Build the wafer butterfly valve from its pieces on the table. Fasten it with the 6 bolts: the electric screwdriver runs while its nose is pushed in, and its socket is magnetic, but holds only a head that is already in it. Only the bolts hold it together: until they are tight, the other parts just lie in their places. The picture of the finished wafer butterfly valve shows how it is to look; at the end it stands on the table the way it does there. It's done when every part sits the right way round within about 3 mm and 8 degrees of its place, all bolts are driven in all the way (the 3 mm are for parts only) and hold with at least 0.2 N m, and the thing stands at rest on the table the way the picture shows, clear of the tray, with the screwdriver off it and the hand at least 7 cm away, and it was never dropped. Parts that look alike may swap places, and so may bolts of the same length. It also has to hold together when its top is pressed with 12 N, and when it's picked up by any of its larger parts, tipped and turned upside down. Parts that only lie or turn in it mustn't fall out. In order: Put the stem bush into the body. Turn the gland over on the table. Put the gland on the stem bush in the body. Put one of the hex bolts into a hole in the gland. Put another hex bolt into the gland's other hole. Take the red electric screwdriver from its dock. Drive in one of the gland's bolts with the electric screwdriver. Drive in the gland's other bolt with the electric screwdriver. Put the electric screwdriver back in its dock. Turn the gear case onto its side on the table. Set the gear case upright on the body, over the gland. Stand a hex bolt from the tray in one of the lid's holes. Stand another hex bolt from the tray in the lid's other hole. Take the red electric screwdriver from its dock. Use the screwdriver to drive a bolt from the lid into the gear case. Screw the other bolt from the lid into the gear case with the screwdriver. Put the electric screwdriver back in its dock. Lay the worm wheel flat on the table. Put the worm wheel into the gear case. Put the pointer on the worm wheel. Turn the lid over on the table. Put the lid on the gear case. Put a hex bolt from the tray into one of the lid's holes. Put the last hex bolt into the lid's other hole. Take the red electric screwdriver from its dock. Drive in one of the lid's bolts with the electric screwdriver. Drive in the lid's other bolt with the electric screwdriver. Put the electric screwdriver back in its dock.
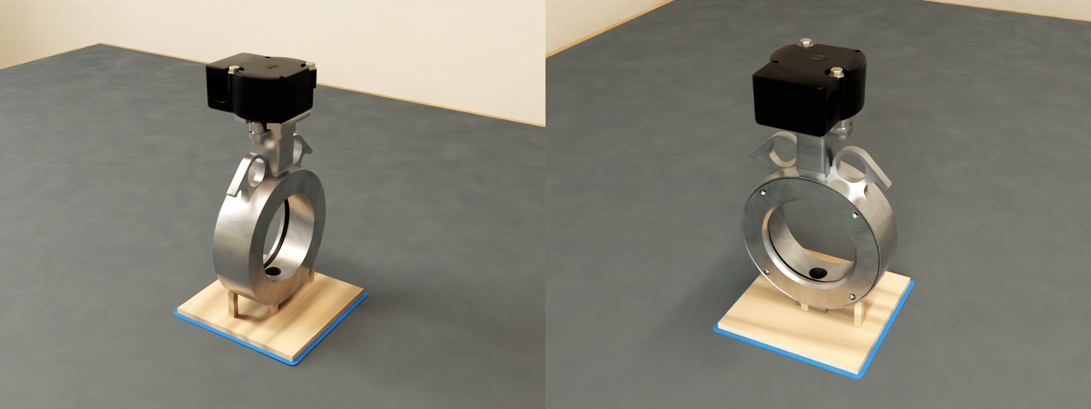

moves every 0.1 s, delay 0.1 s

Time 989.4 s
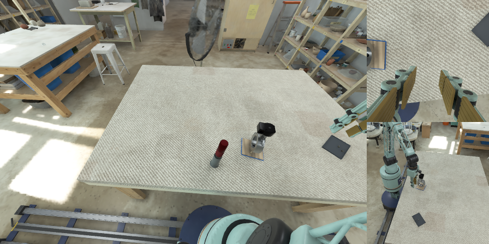C550 R660601327498600501594502466045e590445267 E512550

R550510511
R550510510500501497494
R550509511500501497500
R549508510500501497493
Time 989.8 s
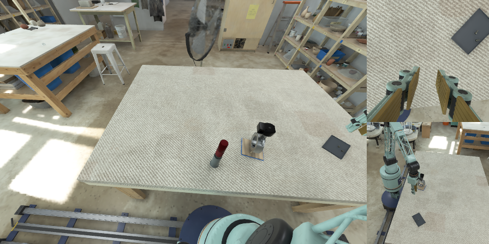C550 R682605332498600500594502465034e606452275 E512550

R550509510500501497500
R551509510501502498494
R550510511
R549510511501501497495
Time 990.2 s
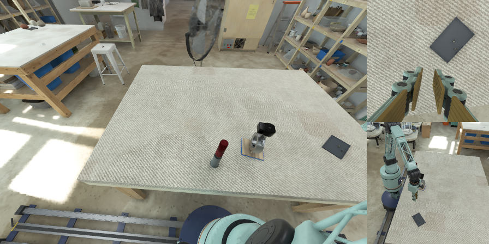C550 R703609336498600500593502463022e622461281 E512550

R545513511
R541517510500501497495
R534523508
R526527507501501498496
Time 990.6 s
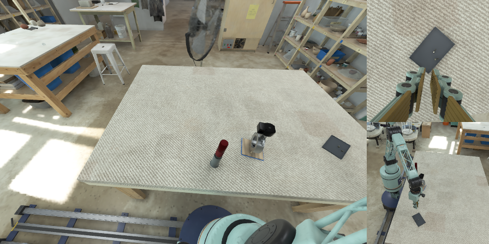C550 R723614340498600500592502462013e637472286 E512550

R518533506
R511539504501501498491
R505544502
R502547501
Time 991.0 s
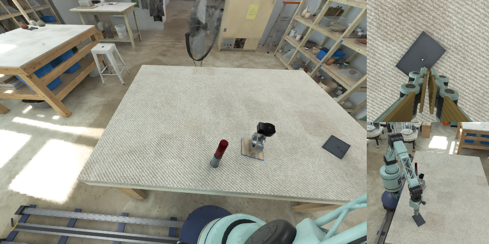C550 R731626342498600500592502461003e647481291 E512550

R500546501
R499541501500501498500
R499532501
R500524501
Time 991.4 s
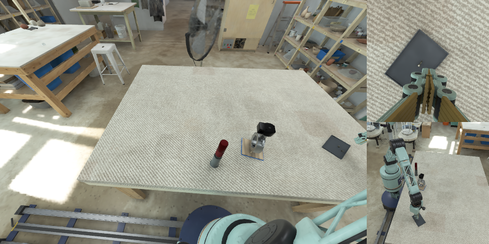C550 R732645342499600500592501460000e654490295 E512550

R500517501
R500513501
R500510500
R500509499
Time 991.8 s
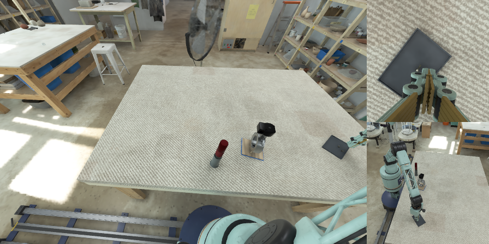C550 R733656342500600500591500459000e657494297 E512550

R499506500
R500504501
R500503501
R500503500
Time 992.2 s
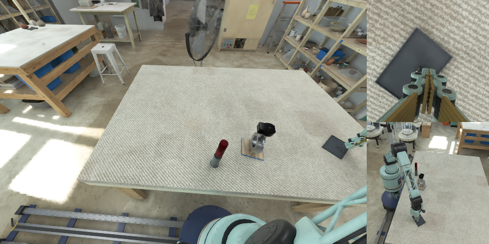C550 R732659342500600500591500459000e658495298 E512550

R500502500
hold
R500501500
R499501500
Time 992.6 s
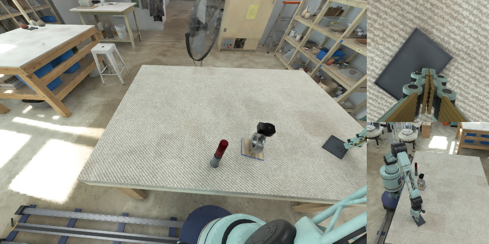C550 R732660342500600500591500459000e658495298 E512550

hold
hold
R500500500
hold
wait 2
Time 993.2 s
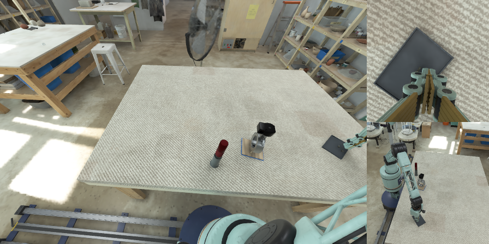C550 R732660342500600500591500459000e658495298 E512550

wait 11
R500503500
R501507500
R501509500
R500508501
R497505502
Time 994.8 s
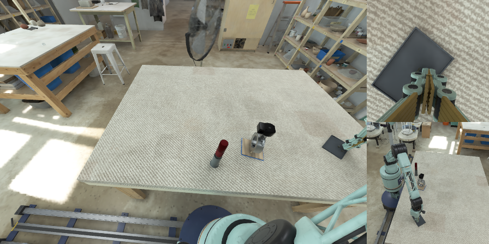C550 R732663342500600500591500459000e659497298 E512550

R494502502
R493500503
R493499503
R493500503
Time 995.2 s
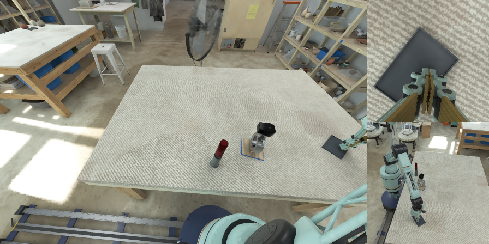C550 R731664343500600500591500459000e659497299 E512550

R493499503
R493500504
R493500503
R493500503
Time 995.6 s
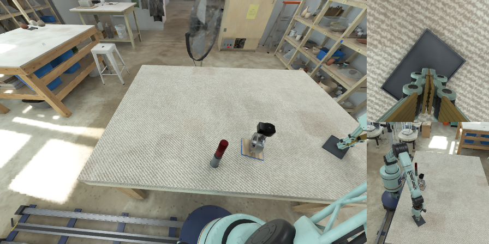C550 R727664345500600500591500459000e657496300 E512550

R493499503
R496497503
R500493500500500500530
R502486498
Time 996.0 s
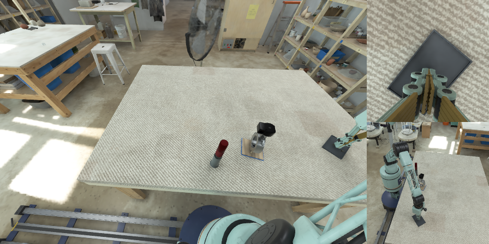C550 R725663346501600500591500459000e655494301 E512550

R503478497500500501540
R503476498500500501540
R502478500500500500540
R501485500500500500540
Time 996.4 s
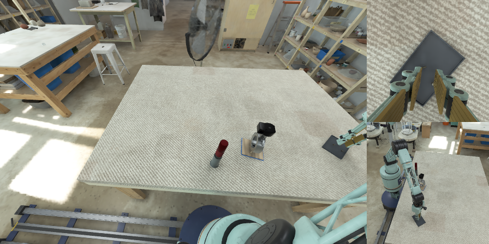C550 R726655345500600500591500459033e653490298 E512550

R501491500500500500533
R501496500
hold
hold
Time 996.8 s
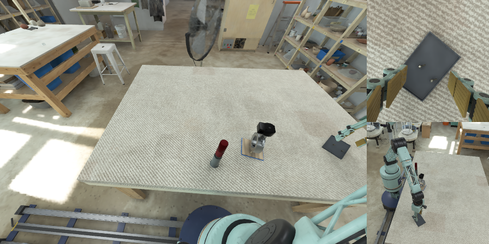C550 R726650345501600501591500459080e651488297 E512550

hold
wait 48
R499498501500502501496
R497494502500507502500
R496494502500512502492
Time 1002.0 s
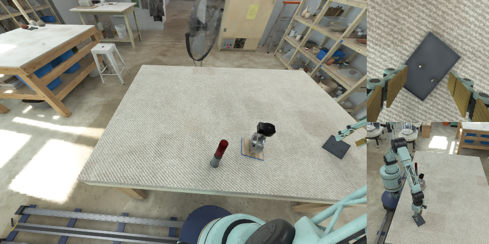C550 R726650345500600500591500458079e651488297 E512550

R497497502499515502500
R498501502499517503494
R498501502499518504500
R497501501499518504494
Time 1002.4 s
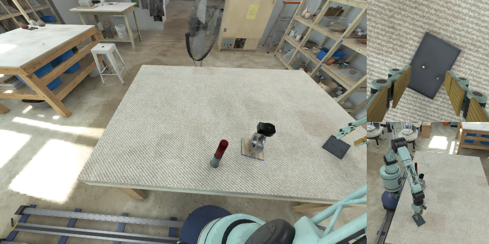C550 R725648346497600500580503439067e651488298 E512550

R497501502499517503500
R498502502499517503494
R498502501499517504500
R499502501499517504494
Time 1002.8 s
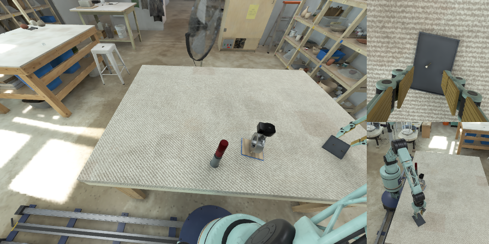C550 R724649347492600500560505420056e653490298 E512550

R499502501498518503500
R499502502498518503494
R498503502498517504500
R498502501498517504494
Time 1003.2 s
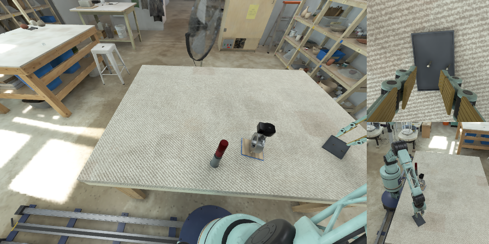C550 R723650348487599500536505407045e655493299 E512550

R498503501498517504500
R499503500497517503494
R499504500497517503500
R498505501498513503500
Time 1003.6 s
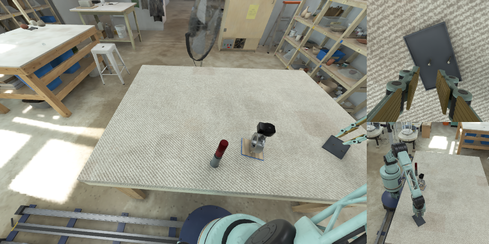C550 R722651348482598500509502400034e658496299 E512550

R498508501
R498508501500501501500
hold
hold
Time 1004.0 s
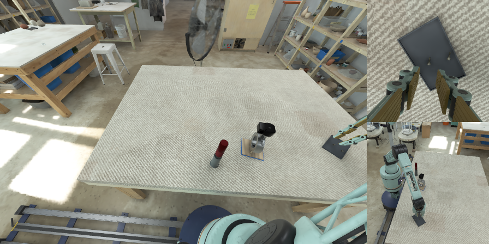C550 R721654349479598501497500400034e660498300 E512550

hold
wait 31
R500501500500500500487
R500506500
R499513499500499500480
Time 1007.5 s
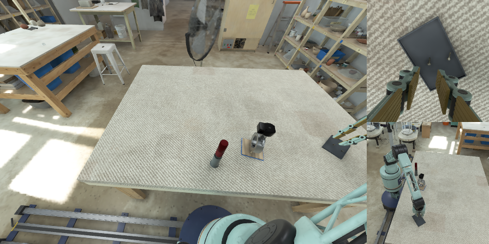C550 R721654349479598501498500400034e660498300 E512550

R498516499
R498514500500499499500
R499510500
R499508500
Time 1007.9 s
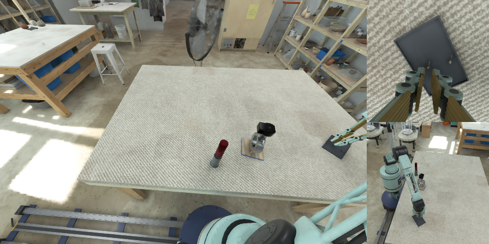C550 R721660348479598500499500400014e662501301 E512550

R500507500500500499500
R500505501
R500503500
R500502500
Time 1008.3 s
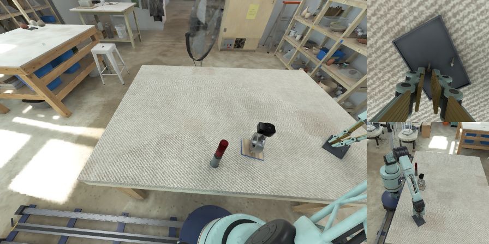C550 R721663349480598500499500400014e662502302 E512550

R499502500
R499502500
hold
R500501500
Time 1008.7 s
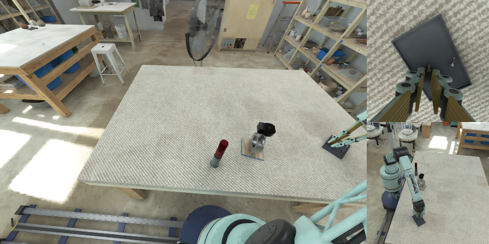C550 R720664349480598500499500400014e662503302 E512550

hold
hold
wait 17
R500500500500500500493
hold
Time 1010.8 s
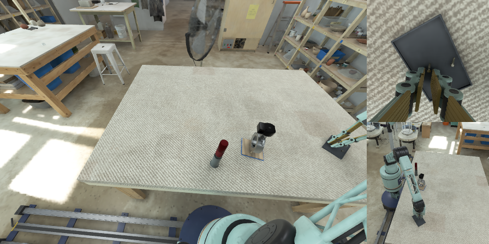C550 R720664349480598500499500400014e662503302 E512550

hold
hold
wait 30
R500494500
R500486500
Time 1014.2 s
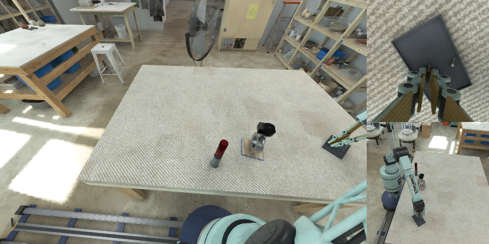C550 R720664349480598500499500400008e662503302 E512550

R501472500500498500500
R501461500498496501500
R500453500496492503500
R499452500494488505500
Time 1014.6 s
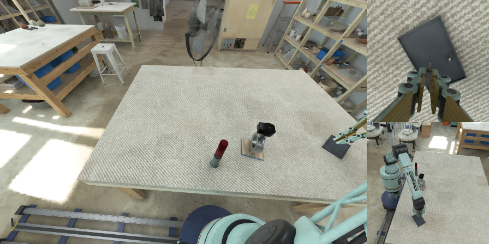C550 R721653349480598499502499400008e658497300 E512550

R500455500492485505500
R501461500491484505500
R500467500491484506500
R499469500491483506500
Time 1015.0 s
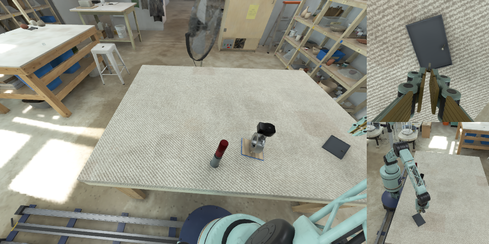C550 R721633349477596486523491403008e655495303 E512550

R496469500491483505500
R493470499490484505500
R488472496490484505500
R483475496490484505500
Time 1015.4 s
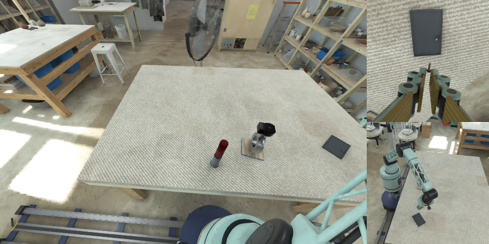C550 R719619348476592469546483413008e652497309 E512550

R478479495489484504500
R474484494489483504500
R471489494489483504500
R470490494490484504500
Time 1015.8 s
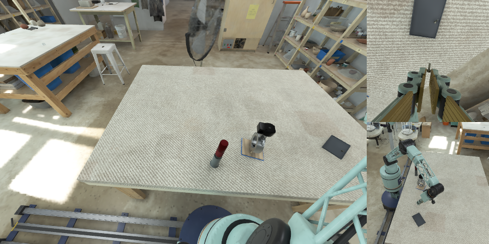C550 R710610346481586452567476430008e644493314 E512550

R469492495490484504500
R469494494489484504500
R468495494489484503500
R468494493490484503500
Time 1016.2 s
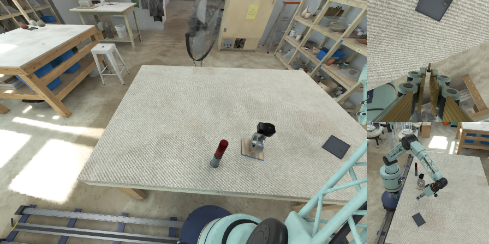C550 R697606343491578438583472452008e633488319 E512550

R468494492490485503500
R469496492489485502500
R468496492489485502500
R466495493490485502500
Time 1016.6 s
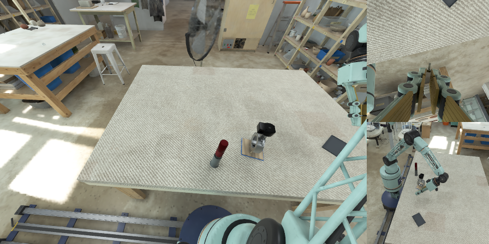C550 R685604340503569428591469474008e619482323 E512550

R466494492490485502500
R467494491490485502500
R468495492489485502500
R467495492489485501500
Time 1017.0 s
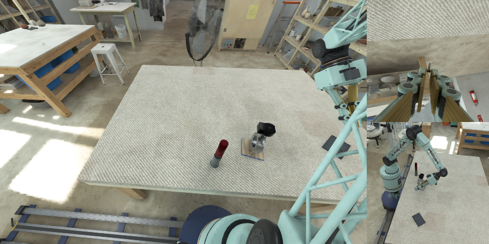C550 R670602336523557421595469505008e605477325 E512550

R467496493490485501500
R467495492490486501500
R466496493490486500500
R464497495489486500500
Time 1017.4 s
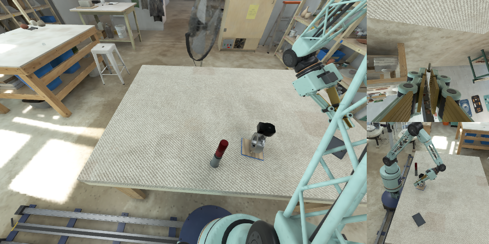C550 R656599332542545421591472532008e590473328 E512550

R464497496489486500500
R465498498490487499500
R464498499490487499500
R464500502490486499500
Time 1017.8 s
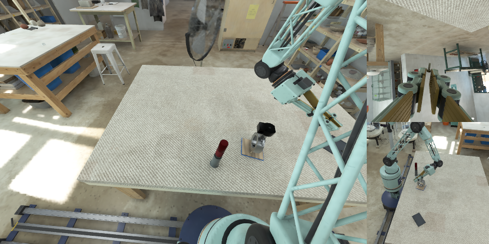C550 R640598331561532427579477556008e574471331 E512550

R464502503490487498500
R464503504490487498500
R465504506490487498500
R465504507491487497500
